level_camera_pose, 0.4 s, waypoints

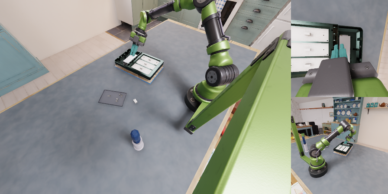R -88 437 641, -40 85 -35, -89 -27 37, 6. Camera 533, 0 84 55, 100 0 0
R478609410460585465411473537006

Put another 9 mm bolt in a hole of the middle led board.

R484609406476595479404474491000
